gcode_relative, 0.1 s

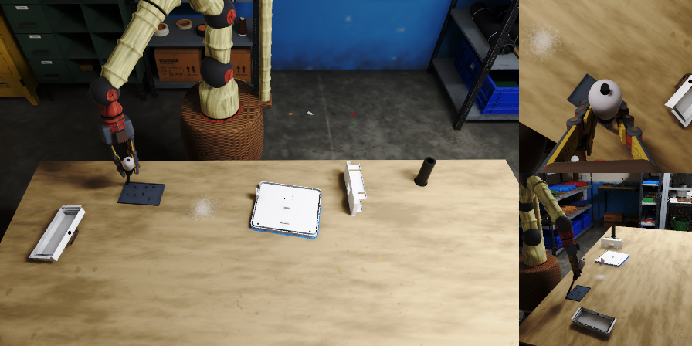R 484 -263 907, 20 5 -98, 57 -82 7, 29. Base. Camera 1373 171 1893, -66 0 -75, 0 100 0

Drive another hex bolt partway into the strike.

G91 G1 X11.5 Y9.2 Z-9.7 A-3.7 B5.9 C1.3 S0.1
